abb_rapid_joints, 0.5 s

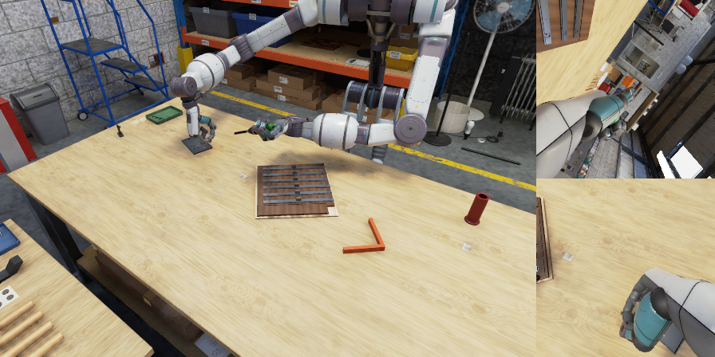R joints 30 61 -15 85 73 -90 21, 529 -553 78, -61 34 -72, 73 -13 -68, 0, tips 24 50 133, 28 65 135, 9 54 84. L joints 54 7 -83 91 -78 -66 -100, 625 -257 295, 44 -36 83, -89 -3 46, 0, tips 85 -116 98, 31 -59 99, 7 -53 92. Torso joints 522. Base. Camera 1591 313 844, -70 -39 -60, -47 88 -3
T_ROB_R: MoveAbsJ [30.3,60.7,-15.3,85.0,73.1,-90.1,21.2], vmax, fine, tool0;
T_ROB_R: g_MoveTo 0.0;
T_ROB_R: Set_thumb [23.7,49.8,133.3];
T_ROB_R: Set_index [27.8,65.0,135.0];
T_ROB_R: Set_middle [8.6,54.2,84.1];
T_ROB_L: MoveAbsJ [53.6,6.7,-83.3,90.6,-78.0,-66.3,-99.6], vmax, fine, tool0;
T_ROB_L: g_MoveTo 0.0;
T_ROB_L: Set_thumb [85.1,-116.5,98.1];
T_ROB_L: Set_index [31.4,-58.7,98.9];
T_ROB_L: Set_middle [7.4,-53.0,92.1];
Set_torso [522.3];
Set_base [0.0,0.0,0.0];

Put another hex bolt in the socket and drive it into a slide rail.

T_ROB_R: MoveAbsJ [20.3,63.0,-8.5,99.0,68.7,-78.8,34.3], vmax, fine, tool0;
T_ROB_R: Set_thumb [24.0,52.4,132.0];
T_ROB_R: Set_index [27.6,64.4,134.3];
T_ROB_R: Set_middle [8.5,54.3,84.0];
T_ROB_L: MoveAbsJ [53.5,6.6,-83.2,90.7,-77.8,-66.3,-99.7], vmax, fine, tool0;
T_ROB_L: Set_thumb [83.1,-117.4,98.3];
T_ROB_L: Set_index [31.4,-58.0,95.2];
T_ROB_L: Set_middle [7.7,-54.0,88.2];
Set_base [-0.1,0.0,0.0];
